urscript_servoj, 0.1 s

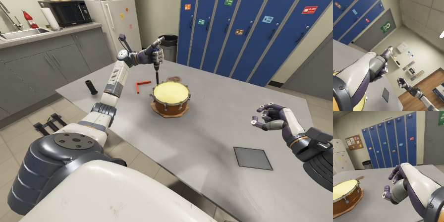R joints 73 64 -83 132 8 -36 126, 532 -91 236, 34 77 -54, 92 -15 36, 10, tips 18 29 107, 18 65 107, 7 43 74, -10 40 66, -21 39 60. L joints 39 44 4 73 130 -81 23, 562 344 350, -26 -96 8, -96 25 -15, 0, tips 66 -95 80, 22 -35 67, 5 -33 64, -11 -31 63, -27 -37 69. Torso joints 609. Base. Head 32 48. Camera 117 43 559, 57 36 -74, 54 -84 0
servoj([1.2735, 1.1184, -1.4468, 2.2960, 0.1381, -0.6328, 2.2057]) # right
rq_move(228) # right
set_thumb([0.018, 0.029, 0.107]) # right
set_index([0.018, 0.065, 0.107]) # right
set_middle([0.007, 0.043, 0.074]) # right
set_ring([-0.010, 0.040, 0.066]) # right
set_little([-0.021, 0.039, 0.060]) # right
servoj([0.6762, 0.7656, 0.0663, 1.2690, 2.2611, -1.4178, 0.3966]) # left
rq_move(255) # left
set_thumb([0.066, -0.095, 0.080]) # left
set_index([0.022, -0.035, 0.067]) # left
set_middle([0.005, -0.033, 0.064]) # left
set_ring([-0.011, -0.031, 0.063]) # left
set_little([-0.027, -0.037, 0.069]) # left
set_torso([0.609])
set_base([0.000, 0.000, 0.0000])
set_head([0.5657, 0.8312])

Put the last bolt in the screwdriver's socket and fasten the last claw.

servoj([1.4593, 1.2352, -1.5253, 2.3679, 0.4243, -0.7454, 1.9124]) # right
rq_move(226) # right
set_index([0.017, 0.065, 0.107]) # right
set_little([-0.021, 0.039, 0.059]) # right
servoj([0.7110, 0.7862, 0.0713, 1.1544, 2.2703, -1.5071, 0.3477]) # left
set_thumb([0.064, -0.096, 0.080]) # left
set_index([0.022, -0.036, 0.063]) # left
set_middle([0.005, -0.036, 0.058]) # left
set_ring([-0.011, -0.034, 0.058]) # left
set_little([-0.027, -0.038, 0.067]) # left
set_base([0.000, 0.000, -0.0001])
